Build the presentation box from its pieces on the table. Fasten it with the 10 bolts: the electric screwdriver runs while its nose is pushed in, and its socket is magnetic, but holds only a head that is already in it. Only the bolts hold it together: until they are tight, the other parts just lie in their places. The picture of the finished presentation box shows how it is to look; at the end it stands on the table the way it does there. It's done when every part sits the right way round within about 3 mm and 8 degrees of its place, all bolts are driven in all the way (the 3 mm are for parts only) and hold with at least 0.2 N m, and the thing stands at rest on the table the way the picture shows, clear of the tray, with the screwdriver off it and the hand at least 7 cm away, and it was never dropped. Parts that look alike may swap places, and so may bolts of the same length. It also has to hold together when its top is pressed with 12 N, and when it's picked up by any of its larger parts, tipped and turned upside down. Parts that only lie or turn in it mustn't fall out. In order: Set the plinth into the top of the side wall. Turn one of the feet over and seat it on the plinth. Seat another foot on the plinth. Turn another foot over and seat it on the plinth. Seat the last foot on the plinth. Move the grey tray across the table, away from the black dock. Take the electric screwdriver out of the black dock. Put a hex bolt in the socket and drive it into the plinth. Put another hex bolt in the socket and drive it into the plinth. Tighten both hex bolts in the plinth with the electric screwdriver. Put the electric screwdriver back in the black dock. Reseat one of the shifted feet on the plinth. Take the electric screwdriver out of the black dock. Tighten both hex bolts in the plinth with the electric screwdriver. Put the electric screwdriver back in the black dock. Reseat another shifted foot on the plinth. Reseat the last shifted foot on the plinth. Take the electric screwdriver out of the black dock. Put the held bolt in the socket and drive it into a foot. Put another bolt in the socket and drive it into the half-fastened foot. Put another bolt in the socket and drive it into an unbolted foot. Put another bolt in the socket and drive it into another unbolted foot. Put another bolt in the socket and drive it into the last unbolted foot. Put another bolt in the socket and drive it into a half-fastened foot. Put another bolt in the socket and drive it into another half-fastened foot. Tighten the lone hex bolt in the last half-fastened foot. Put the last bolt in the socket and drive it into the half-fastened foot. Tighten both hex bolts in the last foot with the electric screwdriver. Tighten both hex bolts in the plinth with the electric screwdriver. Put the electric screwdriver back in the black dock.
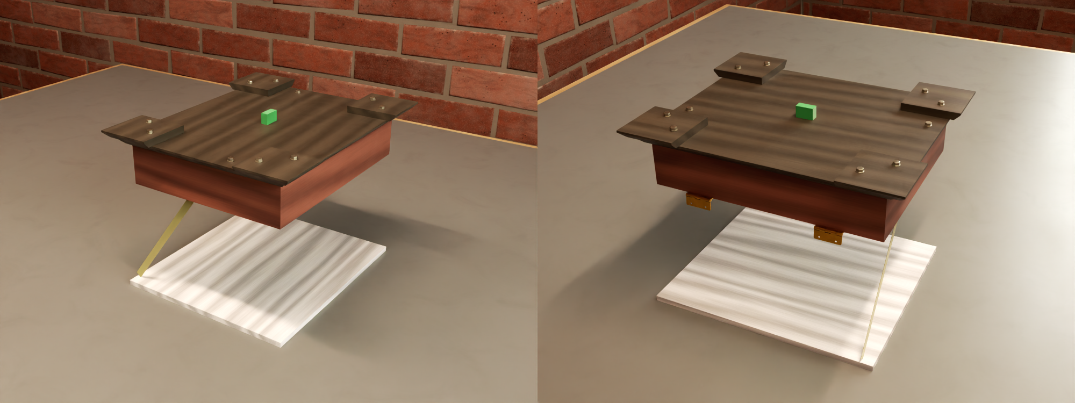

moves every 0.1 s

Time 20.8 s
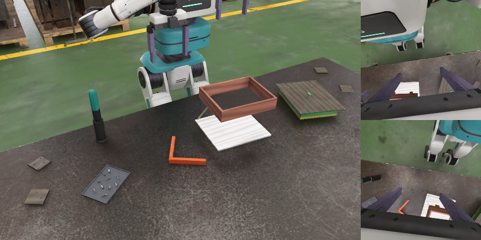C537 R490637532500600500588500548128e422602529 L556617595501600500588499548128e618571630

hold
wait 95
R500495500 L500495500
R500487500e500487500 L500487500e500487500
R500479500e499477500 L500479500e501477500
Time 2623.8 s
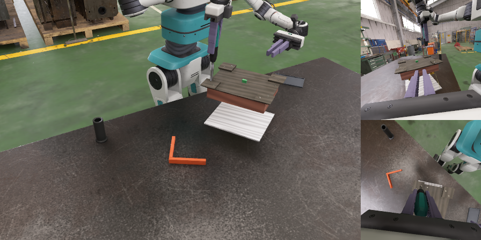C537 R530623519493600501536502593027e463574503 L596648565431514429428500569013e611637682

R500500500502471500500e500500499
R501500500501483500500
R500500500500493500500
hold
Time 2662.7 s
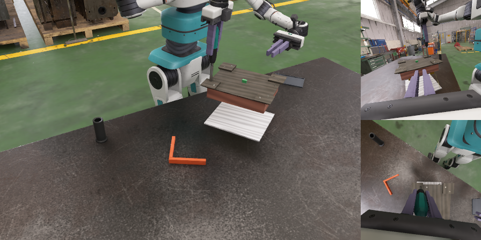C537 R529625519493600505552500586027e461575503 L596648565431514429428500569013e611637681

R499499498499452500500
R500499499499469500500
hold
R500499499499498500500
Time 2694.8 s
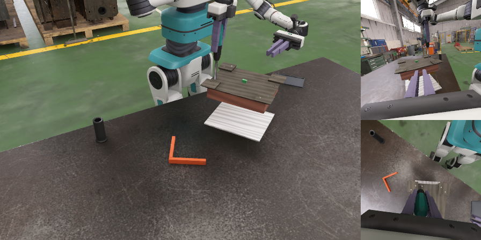C537 R534626526492600499549504587027e469574502 L596648565431514429428500569013e611637681

R501499500503455501500
R501499500503461500500
R500500500502474500500
R499499500501486500500
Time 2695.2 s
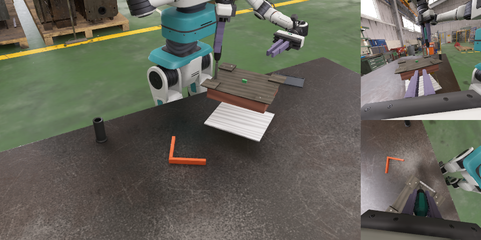C537 R534626526492600499501501600027e470574502 L596648565431514429428500569013e611637681

hold
hold
R500500501500500500500
hold
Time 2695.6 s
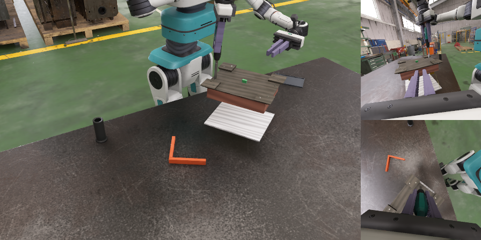C537 R534626526492600499498501600027e470574502 L596648565431514429428500569013e611637681

R500500500
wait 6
R500500500
R499501500
R499502501500510500500e498497500
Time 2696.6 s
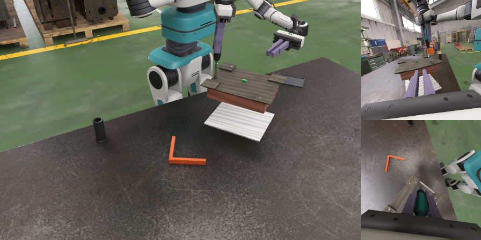C537 R534626526492600499499501600027e469574502 L596648565431514429428500569013e611637681

R500501501500523500500
R500501501501531500500
R500501501501533500500
R500502501500533500500
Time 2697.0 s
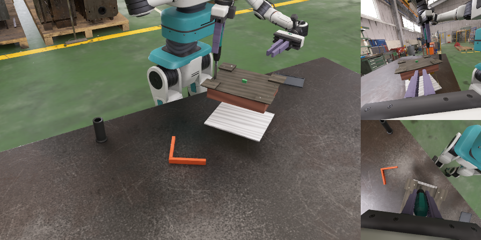C537 R534626526493600503540500592027e468574502 L596648565431514429428500569013e611637681

R500502501500532500500
R500502500500532500500e494497501
R500501499500533500500
R501501499500533500500
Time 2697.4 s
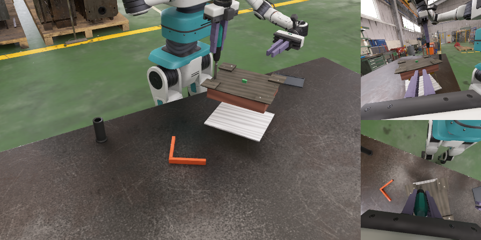C537 R534626526495600506579500561027e466573502 L596648565431514429428500569013e611637681

R501501499500533500500
R501499500499533500500
R502500500499533500500e496495501
R502499500499532500500
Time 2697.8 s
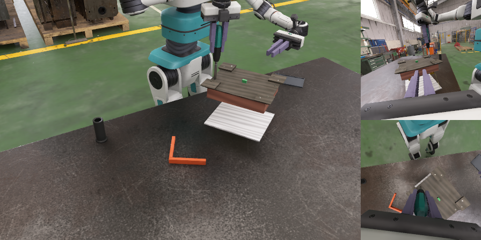C537 R535627526499600508599500515027e463572503 L596647565431514429428500569013e611637681

R501499500500532500500
R500499499500533500500
R500499499500533500500
R500499499499533500500
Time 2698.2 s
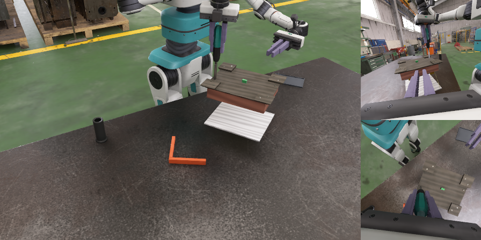C537 R535627526503600508594500465027e461572503 L596648565431514429428500569013e611637681

R500499499499533500500e495495502
R500499498500533500500
R500499498500532500500
R500499499499532501500
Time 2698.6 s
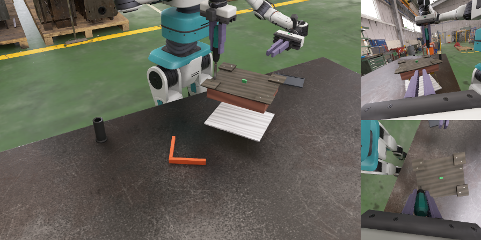C537 R535627525506600506565501424027e458571504 L596648565431514429428500569013e611637681

R500499499499533501500
R500499499499533501500
R500499499499533500500e500494501
R500499499499533500500
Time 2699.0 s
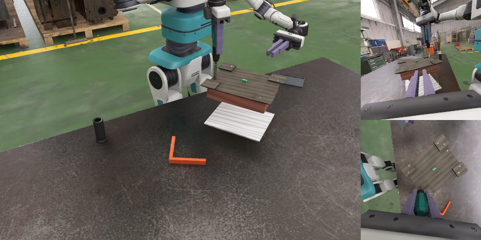C537 R535627525508600502520501402027e458570504 L596648565431514429428500569013e611637681

R500499499499533501500
R499499498500532501500
R498499498500532500500
R499499498499533500500e502493501
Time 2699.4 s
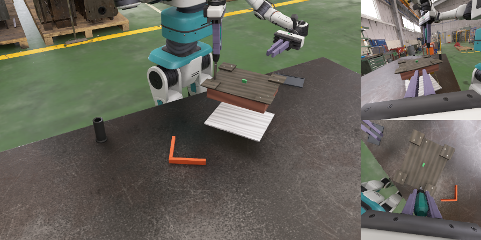C537 R535627525508600499470501404027e458569504 L596648565431514429428500569013e611637681

R500499498499533501500
R500499498499533501500
R500499499499533501500
R500499500499533500500
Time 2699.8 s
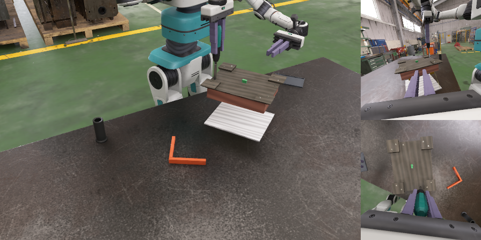C537 R534627525506600495427501431027e460567504 L596648565431514429428500569013e611637681

R499499500499533500500
R499499501499533500500e505492502
R499498501499532500500
R499498500499532500500
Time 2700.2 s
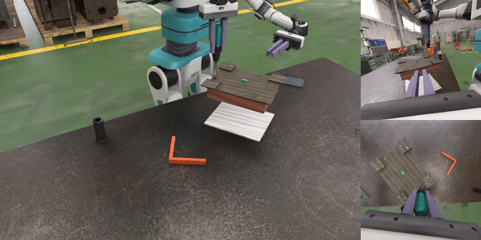C537 R534627525502600492403500475027e462564505 L596648565431514429428500569013e611637682

R499498499500533500500
R499499499500533500500
R500499500500532500500e506493501
R500499500499523500500
